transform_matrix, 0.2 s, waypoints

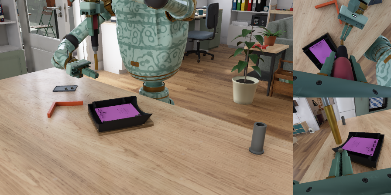R 447 36 900, -17 96 -23, 98 17 -1, 4. L 445 49 1091, 1 0 -100, -94 -34 0, 34. Base. Camera 1223 1035 1284, -69 -62 -37, -66 75 0
right matrix: -0.035 0.985 -0.171 0.447 0.225 0.175 0.958 0.036 0.974 -0.005 -0.228 0.900; gripper: 0.004
left matrix: 0.345 -0.939 0.005 0.445 -0.939 -0.345 -0.001 0.049 0.003 -0.004 -1.000 1.091; gripper: 0.034
base: 0.000 0.000 0.000

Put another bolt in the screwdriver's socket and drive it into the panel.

right matrix: -0.036 0.985 -0.171 0.447 0.225 0.175 0.958 0.036 0.974 -0.004 -0.228 0.900; gripper: 0.001
left matrix: 0.345 -0.939 -0.005 0.446 -0.939 -0.345 0.001 0.046 -0.002 0.004 -1.000 1.084; gripper: 0.024
